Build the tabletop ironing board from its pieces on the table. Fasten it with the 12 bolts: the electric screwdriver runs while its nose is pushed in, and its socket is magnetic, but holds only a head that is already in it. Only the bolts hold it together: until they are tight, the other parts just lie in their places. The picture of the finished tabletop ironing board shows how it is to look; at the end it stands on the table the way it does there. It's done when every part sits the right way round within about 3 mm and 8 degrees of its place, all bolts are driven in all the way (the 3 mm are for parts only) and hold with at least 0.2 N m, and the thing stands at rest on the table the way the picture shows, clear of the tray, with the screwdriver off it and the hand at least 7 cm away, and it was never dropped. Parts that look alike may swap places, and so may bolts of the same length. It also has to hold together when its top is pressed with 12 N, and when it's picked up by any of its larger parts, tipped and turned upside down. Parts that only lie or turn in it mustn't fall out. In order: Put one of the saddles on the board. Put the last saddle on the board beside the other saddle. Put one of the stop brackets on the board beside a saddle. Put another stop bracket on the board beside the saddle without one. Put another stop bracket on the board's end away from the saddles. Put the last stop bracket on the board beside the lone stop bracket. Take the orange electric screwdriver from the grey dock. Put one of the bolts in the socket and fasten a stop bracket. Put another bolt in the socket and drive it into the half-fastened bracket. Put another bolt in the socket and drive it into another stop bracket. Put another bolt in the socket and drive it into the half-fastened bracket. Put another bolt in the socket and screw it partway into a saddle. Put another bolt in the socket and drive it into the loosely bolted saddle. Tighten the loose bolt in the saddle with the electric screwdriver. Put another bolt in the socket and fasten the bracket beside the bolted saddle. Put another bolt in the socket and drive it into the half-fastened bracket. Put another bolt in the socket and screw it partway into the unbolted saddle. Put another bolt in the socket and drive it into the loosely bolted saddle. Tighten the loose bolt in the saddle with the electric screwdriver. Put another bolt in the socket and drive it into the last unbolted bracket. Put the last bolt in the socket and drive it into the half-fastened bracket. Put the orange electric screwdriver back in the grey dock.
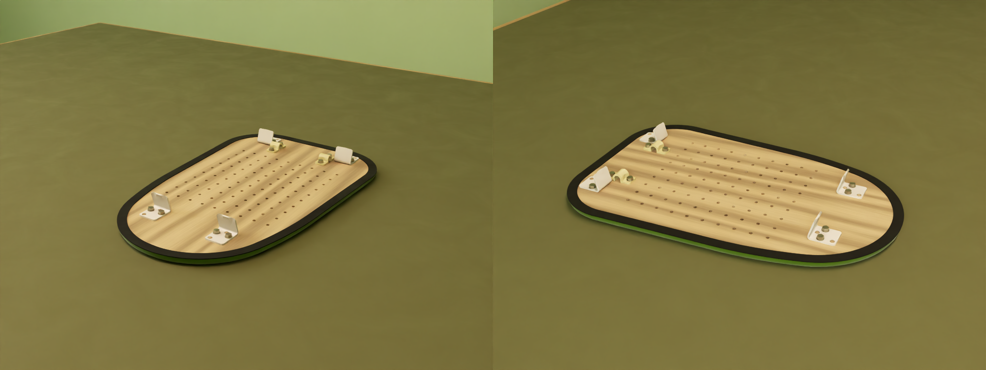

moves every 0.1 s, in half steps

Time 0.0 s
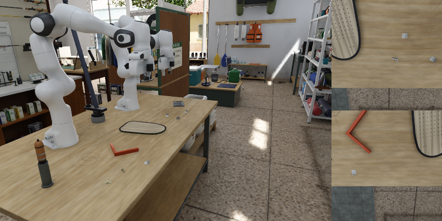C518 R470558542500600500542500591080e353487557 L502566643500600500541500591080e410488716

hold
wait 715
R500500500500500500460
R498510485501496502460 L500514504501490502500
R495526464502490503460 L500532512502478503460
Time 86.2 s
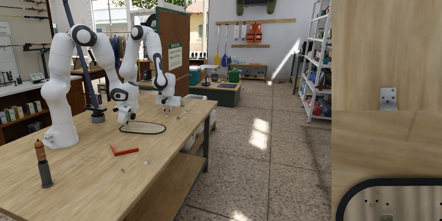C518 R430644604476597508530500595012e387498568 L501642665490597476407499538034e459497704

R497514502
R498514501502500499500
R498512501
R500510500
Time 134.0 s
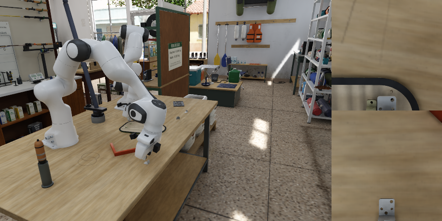C518 R474643493476596511541500591034e406517532 L433641626476597507528500596020e444497686

L500504500
L500510500
L500514500501502502500
L500512500
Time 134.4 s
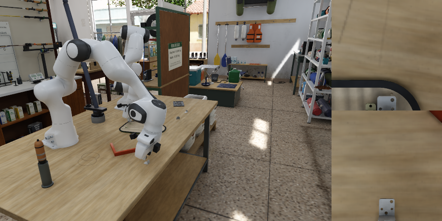C518 R474643493476596511541500591034e406517532 L433643626475597508529500596020e445498684

L500512500
L499510498
R501500502 L502506499
L500502500
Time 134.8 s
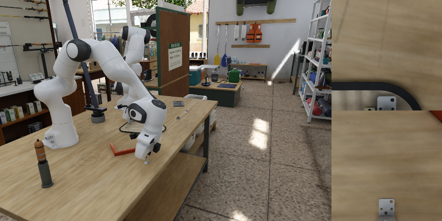C518 R474643494476597511541500591034e406517532 L433645626475597508529500596020e447499683

hold
hold
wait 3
L502502499
hold
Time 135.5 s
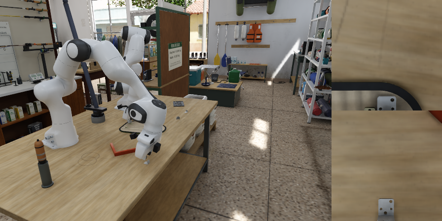C518 R474643494476596511541500591034e406517532 L434645626475597508529500596020e447499683

L500504500
hold
L500504500
L500504500
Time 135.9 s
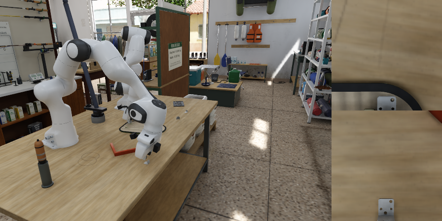C518 R474643494476596511541500591034e406517532 L433646626475597508529500596020e447500682

L500504500
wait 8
L500502500500500500508
hold
hold
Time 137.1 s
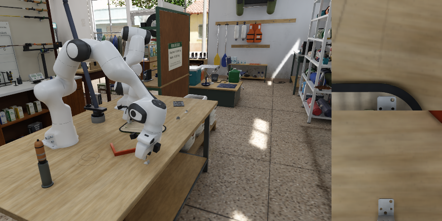C518 R474643494476596511541500591034e406517532 L433646626475597508529500596028e447500682

hold
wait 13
R499508498500502500500
R499518498500504500500
R499524498
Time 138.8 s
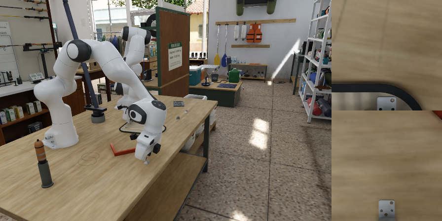C518 R474645493476596511543500590034e407518532 L433646626475597508529500596028e447500681

R500522500
R500516500
R500512500
hold
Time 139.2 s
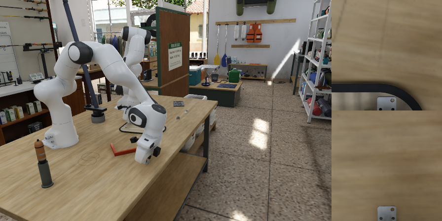C518 R474648493476596511543500590034e408520531 L433646626475597508529500596028e447500681

hold
R500500500499500498497
R500500500500500500496e504500507
R500500500500500500508
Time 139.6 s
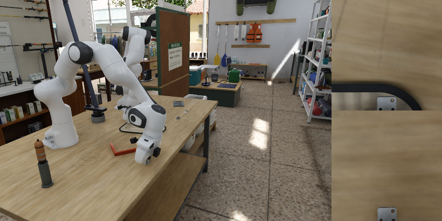C518 R474649493477597511543500590030e408520532 L433646626475597508529500596028e447500682

R502500499500500500497
hold
R500500500
R500500500500500500497
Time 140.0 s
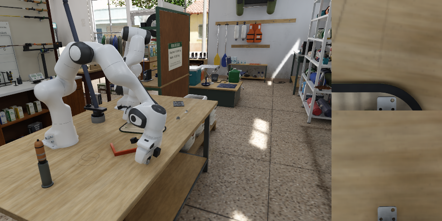C518 R474649493477597511543500590027e409520532 L433646626475597508529500596028e447500681

R500500500
R500500500500500500497
hold
R500500500500500500497
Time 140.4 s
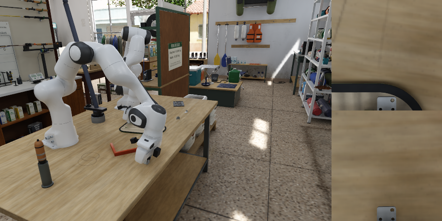C518 R474649493477597511543500590021e409520532 L433646626475597508529500596028e447500681

hold
hold
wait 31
R500492500 L500492500
R500470500 L503472501
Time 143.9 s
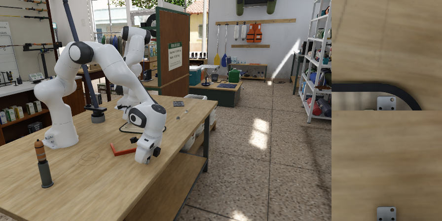C518 R474647493477597511543500590020e408520532 L433645626475597508529500596028e447500682

R495452512 L514452501500498500505
R485446541 L543446503500496500500
R472456572500498500500 L572452505500494500500
R464470590500496500500 L595466508501492502500
